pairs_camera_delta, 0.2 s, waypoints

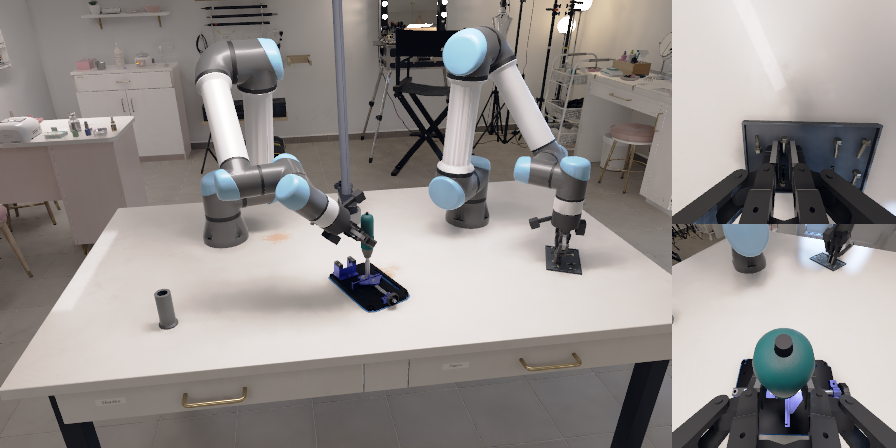R 76 38 1355, 65 41 64, 53 36 -77, 35. L 656 94 1500, 3 90 44, 30 -43 85, 10. Camera 785, -3 -90 -44

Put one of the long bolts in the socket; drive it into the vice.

R: position x=+0 y=+1 z=+1 rotation rx=-0.1 ry=+0.0 rz=+0.0 grip=-10 | L: position x=+0 y=+0 z=+0 grip=-10
